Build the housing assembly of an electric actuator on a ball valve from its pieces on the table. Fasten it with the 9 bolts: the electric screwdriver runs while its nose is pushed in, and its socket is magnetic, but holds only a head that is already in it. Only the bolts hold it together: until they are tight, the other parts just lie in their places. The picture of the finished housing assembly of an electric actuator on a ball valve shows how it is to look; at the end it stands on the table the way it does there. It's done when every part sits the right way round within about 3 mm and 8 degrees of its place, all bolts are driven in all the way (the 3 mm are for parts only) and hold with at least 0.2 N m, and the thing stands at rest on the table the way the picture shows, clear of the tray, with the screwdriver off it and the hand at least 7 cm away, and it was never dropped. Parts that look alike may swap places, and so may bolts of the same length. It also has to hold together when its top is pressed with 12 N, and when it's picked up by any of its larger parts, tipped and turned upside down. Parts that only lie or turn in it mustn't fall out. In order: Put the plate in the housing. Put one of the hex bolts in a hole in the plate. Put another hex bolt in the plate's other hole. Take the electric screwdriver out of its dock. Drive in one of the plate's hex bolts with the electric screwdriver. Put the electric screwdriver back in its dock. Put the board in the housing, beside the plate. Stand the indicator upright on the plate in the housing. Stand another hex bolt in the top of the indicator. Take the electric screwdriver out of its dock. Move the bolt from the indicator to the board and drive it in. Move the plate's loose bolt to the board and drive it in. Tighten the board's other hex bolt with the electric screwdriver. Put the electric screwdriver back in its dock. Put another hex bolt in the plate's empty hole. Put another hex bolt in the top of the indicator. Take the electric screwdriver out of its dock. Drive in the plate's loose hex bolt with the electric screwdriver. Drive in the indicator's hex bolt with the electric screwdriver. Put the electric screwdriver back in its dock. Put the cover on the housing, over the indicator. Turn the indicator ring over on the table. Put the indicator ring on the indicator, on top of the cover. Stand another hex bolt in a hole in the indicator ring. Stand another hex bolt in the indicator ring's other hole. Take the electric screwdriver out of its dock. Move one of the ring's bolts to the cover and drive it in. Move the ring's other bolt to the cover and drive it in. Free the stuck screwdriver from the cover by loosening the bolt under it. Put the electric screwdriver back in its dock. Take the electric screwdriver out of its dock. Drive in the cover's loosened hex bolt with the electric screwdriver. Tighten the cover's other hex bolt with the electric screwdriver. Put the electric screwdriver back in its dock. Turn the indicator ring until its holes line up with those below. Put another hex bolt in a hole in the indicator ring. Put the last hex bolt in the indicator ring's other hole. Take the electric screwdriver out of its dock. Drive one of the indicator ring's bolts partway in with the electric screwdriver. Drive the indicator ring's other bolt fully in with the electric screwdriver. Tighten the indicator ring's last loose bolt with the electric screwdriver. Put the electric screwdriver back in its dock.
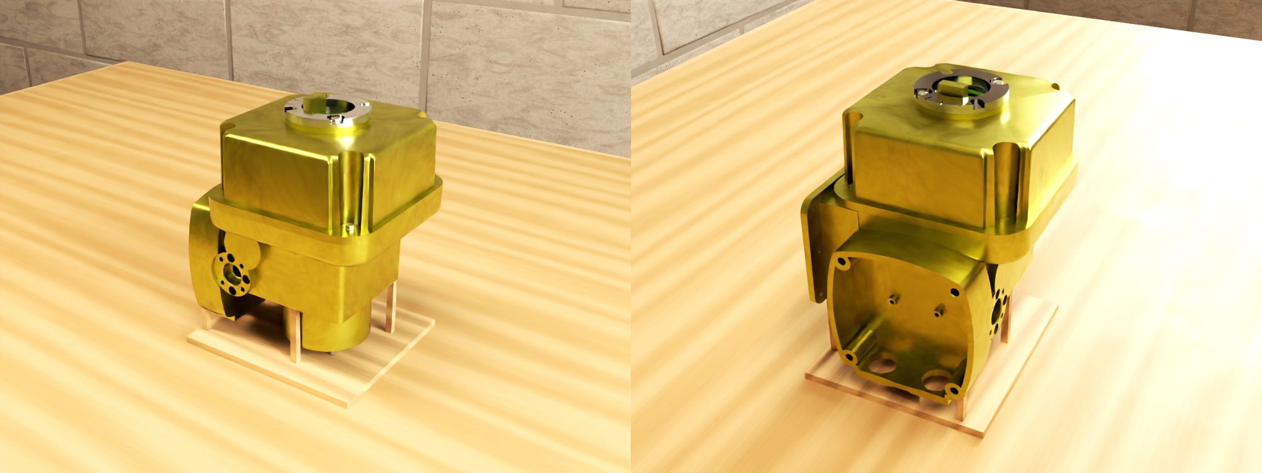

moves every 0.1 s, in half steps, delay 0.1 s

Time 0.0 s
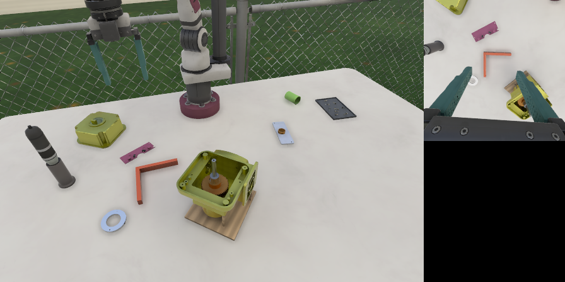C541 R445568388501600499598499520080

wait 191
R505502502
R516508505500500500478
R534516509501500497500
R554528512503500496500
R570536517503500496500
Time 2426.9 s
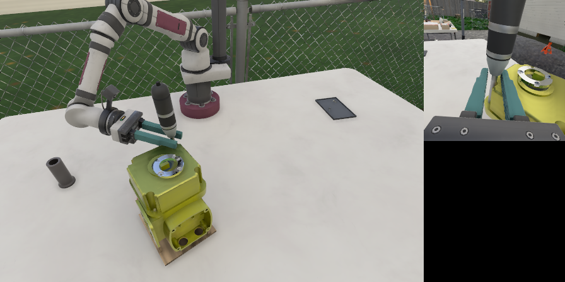C541 R478589354595516473472500404018

hold
hold
hold
hold
hold
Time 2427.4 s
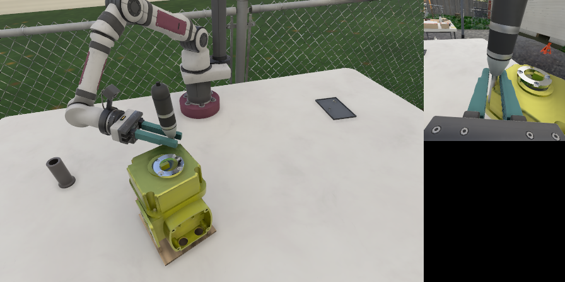C541 R478589354595517473472500404018

hold
hold
hold
hold
hold
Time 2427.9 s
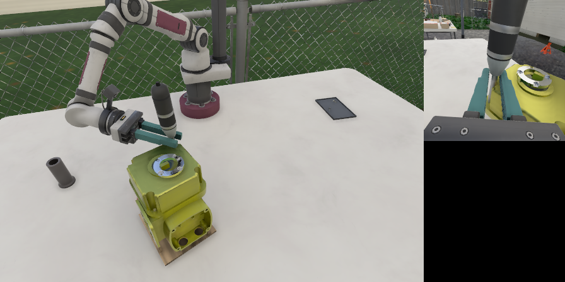C541 R478589355595517473472500404018

hold
hold
hold
hold
hold
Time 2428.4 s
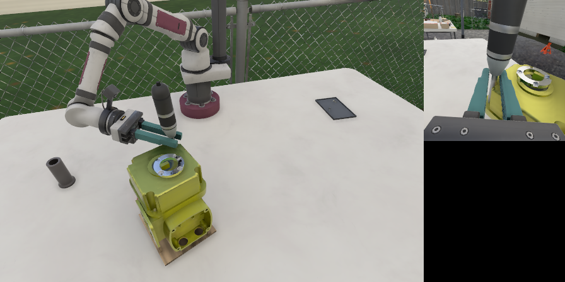C541 R478589355595517473472500404018

hold
hold
hold
hold
hold
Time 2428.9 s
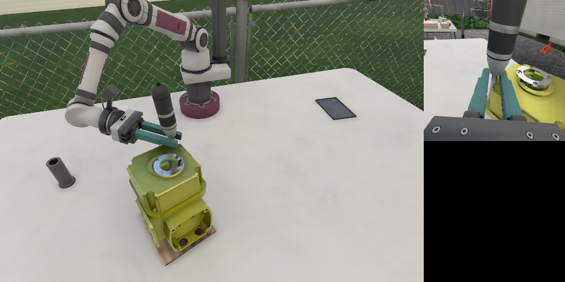C541 R478589354595517472472500404018

hold
hold
hold
hold
hold
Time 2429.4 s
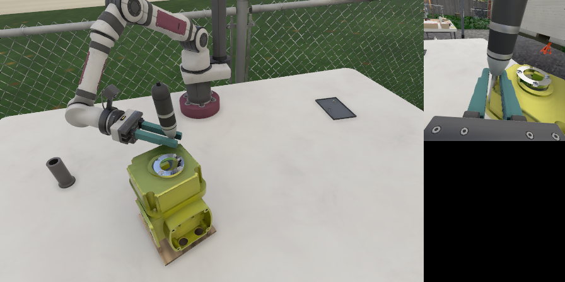C541 R478589355595517473472500404018

hold
hold
hold
hold
hold
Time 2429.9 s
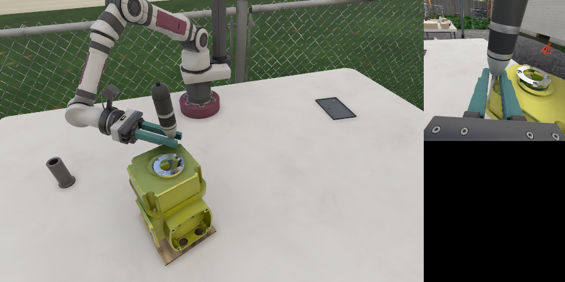C541 R478589355595517473472500404018

hold
hold
hold
hold
hold
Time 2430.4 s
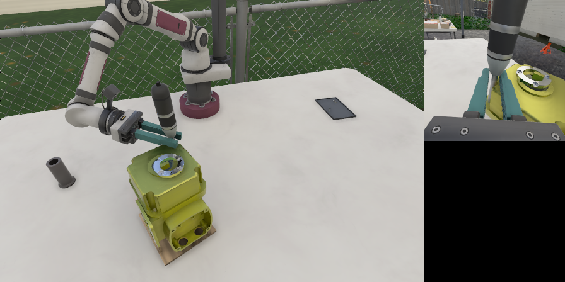C541 R478589355595517473472500404018

hold
hold
hold
hold
hold
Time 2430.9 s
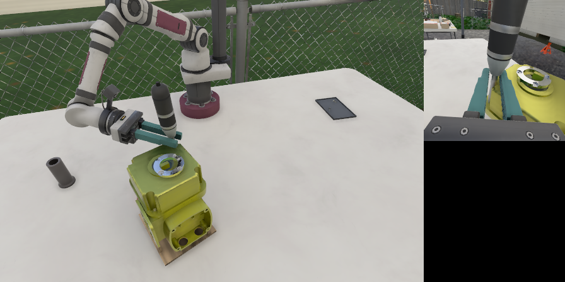C541 R478589355595517473472500404018

hold
hold
hold
hold
hold
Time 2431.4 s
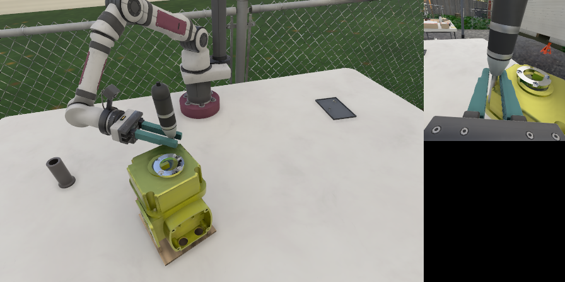C541 R478589355595517473472500404018

hold
hold
hold
hold
hold
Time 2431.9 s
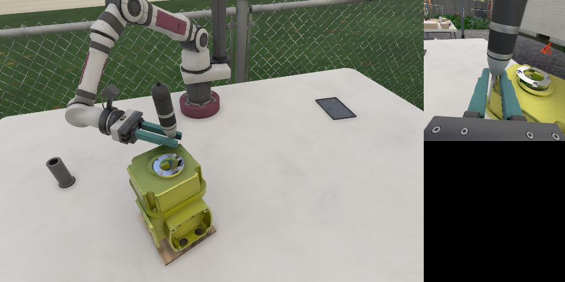C541 R478589355595517473472500404018

hold
hold
R502500499500504500500
R500500496500518500500
R499500494500532500500
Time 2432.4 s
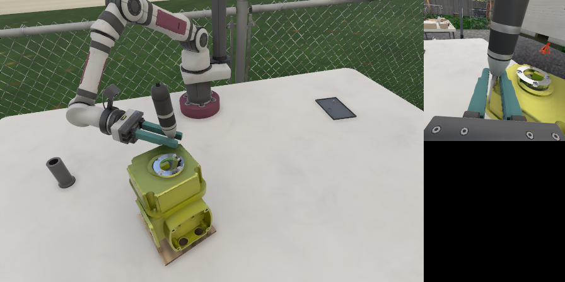C541 R478589354593517468467500406018

R497500495500538500500
R497500495500538500500
R497500495500538500500
R495500496500538500500
R495500496500538500500
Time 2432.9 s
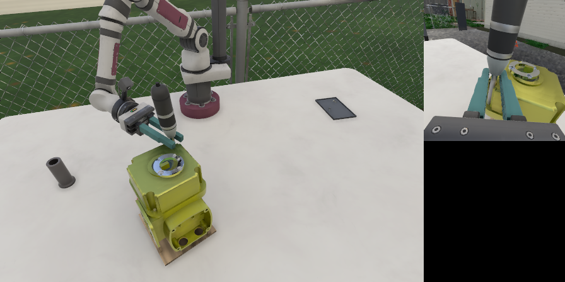C541 R477589353576516437436500423018

R495500496500536500500
R495500496500536500500
R496500497501532502500
R497500499501520502500
hold
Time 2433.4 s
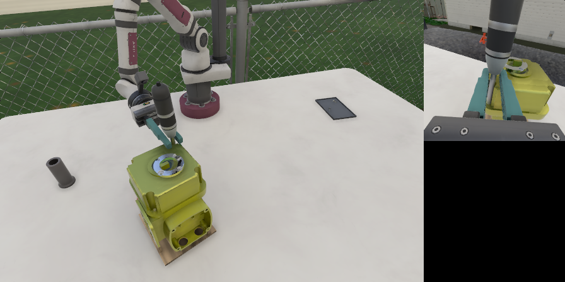C541 R476589352555517418417500444018

hold
hold
hold
hold
hold
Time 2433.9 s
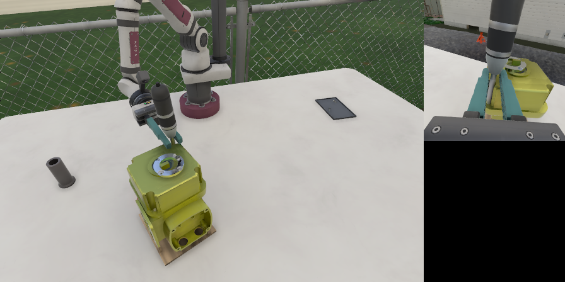C541 R476589352555517418417500444018

hold
hold
hold
hold
hold
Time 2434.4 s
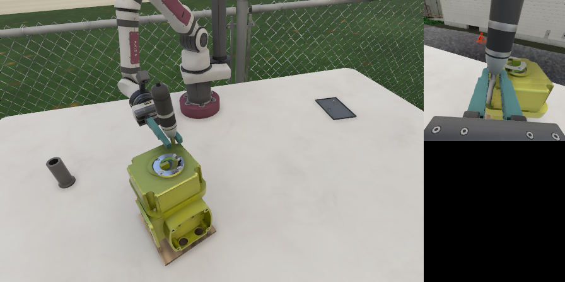C541 R476589352555517418417500444018

hold
hold
hold
hold
hold
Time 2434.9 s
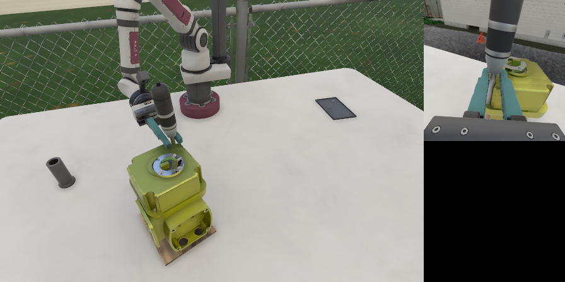C541 R476589352555517418417500444018

hold
hold
hold
hold
hold
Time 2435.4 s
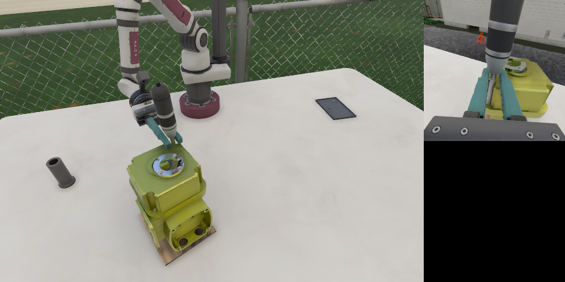C541 R476589352555517418417500444018

hold
hold
hold
hold
hold
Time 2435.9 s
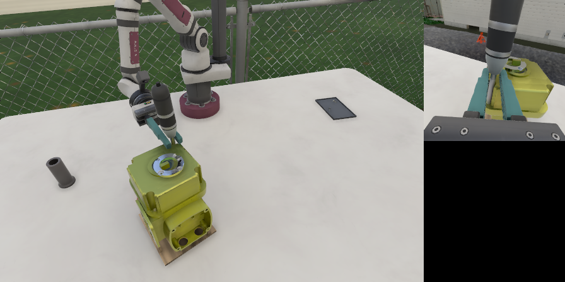C541 R476589352555517418417500444018

hold
hold
hold
hold
hold
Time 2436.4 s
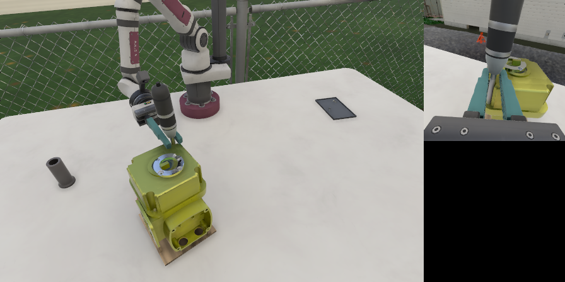C541 R476589352555517418417500444018

hold
hold
hold
hold
hold
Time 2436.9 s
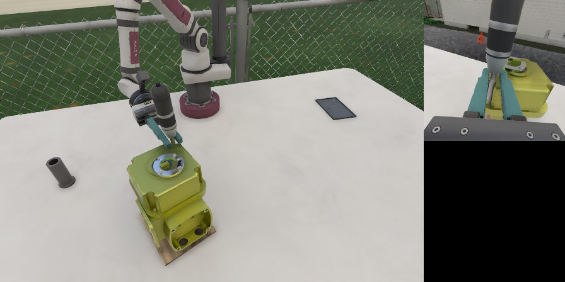C541 R476589352555517418417500444018

hold
hold
hold
hold
hold
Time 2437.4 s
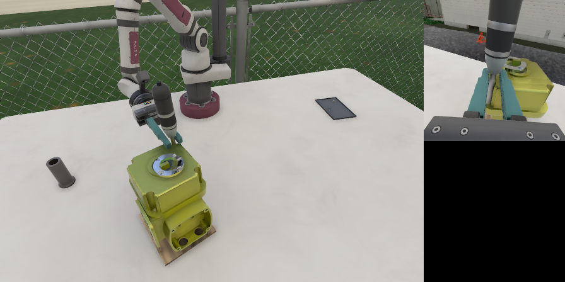C541 R476589352555517418417500444018

hold
hold
hold
hold
hold
